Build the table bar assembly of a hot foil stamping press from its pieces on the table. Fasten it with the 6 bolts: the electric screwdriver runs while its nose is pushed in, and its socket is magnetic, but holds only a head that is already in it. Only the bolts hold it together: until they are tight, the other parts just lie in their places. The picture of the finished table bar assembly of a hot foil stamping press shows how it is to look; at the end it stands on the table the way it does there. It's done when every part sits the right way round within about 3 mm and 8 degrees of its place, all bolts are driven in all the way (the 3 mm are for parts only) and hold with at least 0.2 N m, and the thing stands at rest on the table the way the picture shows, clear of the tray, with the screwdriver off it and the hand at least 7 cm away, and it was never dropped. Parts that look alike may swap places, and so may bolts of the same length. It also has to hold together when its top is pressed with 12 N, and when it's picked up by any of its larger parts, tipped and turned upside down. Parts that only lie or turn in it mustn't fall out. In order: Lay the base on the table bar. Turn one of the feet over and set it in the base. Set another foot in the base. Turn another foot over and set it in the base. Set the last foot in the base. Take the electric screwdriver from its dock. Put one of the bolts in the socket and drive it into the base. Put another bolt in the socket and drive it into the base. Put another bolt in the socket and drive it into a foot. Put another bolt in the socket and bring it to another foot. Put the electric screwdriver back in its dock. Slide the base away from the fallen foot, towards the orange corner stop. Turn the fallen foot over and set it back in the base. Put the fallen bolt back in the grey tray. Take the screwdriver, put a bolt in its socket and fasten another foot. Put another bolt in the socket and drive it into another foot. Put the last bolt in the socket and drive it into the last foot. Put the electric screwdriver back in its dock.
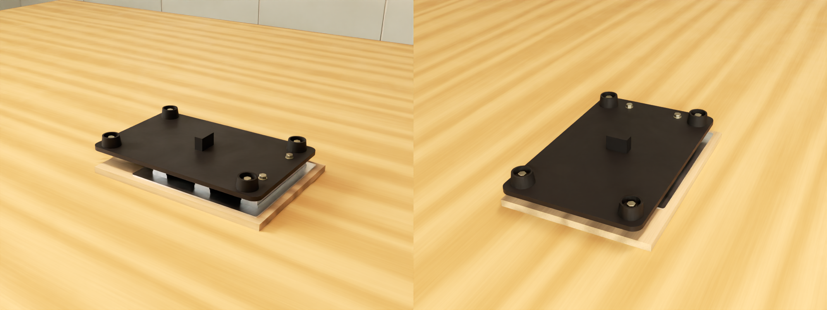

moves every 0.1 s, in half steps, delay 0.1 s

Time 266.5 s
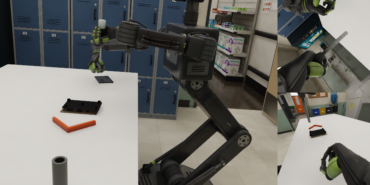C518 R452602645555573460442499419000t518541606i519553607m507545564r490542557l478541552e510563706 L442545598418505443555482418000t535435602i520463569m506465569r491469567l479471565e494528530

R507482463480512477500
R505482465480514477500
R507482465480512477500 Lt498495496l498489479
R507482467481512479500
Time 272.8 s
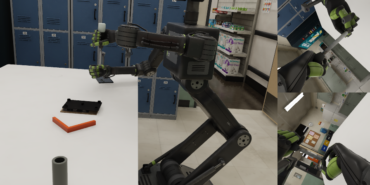C518 R456584605547472416413500452000t518540606i519553607m507545564r490542557l478541552e524599687 L442549598418506443555482418000t535435602i520463569m505465569r491469567l479471565e494532531

L504500499500500500500
Rt500502499 L502498500
hold
L499498496
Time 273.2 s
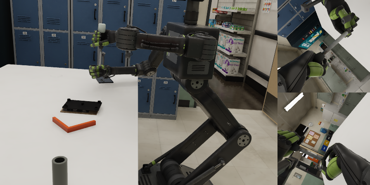C518 R456584605546472416413500452000t518540606i519553607m507545564r490542557l478541552e524599686 L442549598418505443555482418000t535435602i520463569m505465569r491469567l479471565e493534531

hold
L501498494l499489479
Rt500503499i501497498 L503498495
L506496497
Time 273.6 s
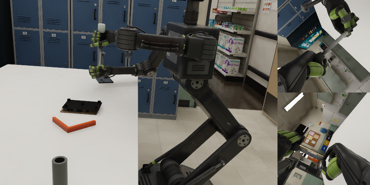C518 R456584605547472416413500452000t518540606i519553607m507545564r490542557l478541552e524599686 L442550597418506443555482418000t535435602i520463569m505465569r491469567l479471565e493534530

L506496499
L505498503i502491487
Lr500489482
hold
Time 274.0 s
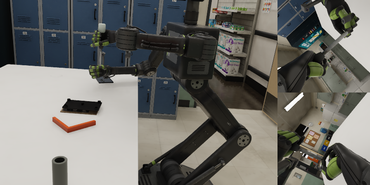C518 R456584605547472416413500452000t518540606i520553607m507545564r490542557l478541552e524599686 L442550598418505443555482419000t535435602i520463569m505465569r491469567l479471565e493534531

hold
hold
Ri500497499
Lr499489482
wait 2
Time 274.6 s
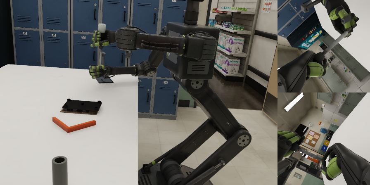C518 R456584605546472416412500452000t517540606i519553607m507545564r490542557l478541552e524599686 L442550598418505443555482418000t535435602i520463569m505465569r491469567l479471565e493534531

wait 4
Li501491487
L502498498t499494497
L499498496
L499498496
L499498496
hold
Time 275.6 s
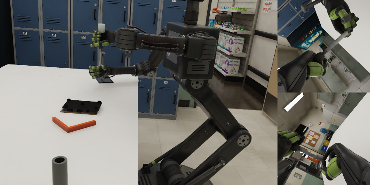C518 R456584605546472416412500452000t517540606i519553607m507545564r490542557l478541552e524599686 L442550598418506444555482418000t536435602i520463569m505465569r491469567l479471565e493534531

hold
hold
Lt498494496r498489482l498489480
Lm501493487
hold
Rt501504498 Lr499489482
hold
Li502491487m500493487
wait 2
Rt501508495i501494496m500499501r500500501l500500501
Rt502513491i502489493
Rt502516489i503486491m499500500r500500499l500501500
Rm500501499l500501499
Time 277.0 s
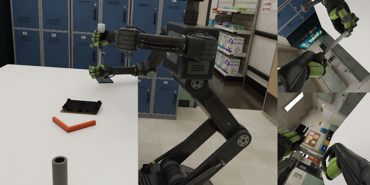C518 R456584605547472416413500452000t518541606i519553607m507544565r490542558l478541553e524599686 L442550597418506443555482418000t536435602i520463569m506465569r491469567l479471565e493534530

Rm500501498r499501498l500501498 Ll499489480
Lm499493487
Rt503516489
hold
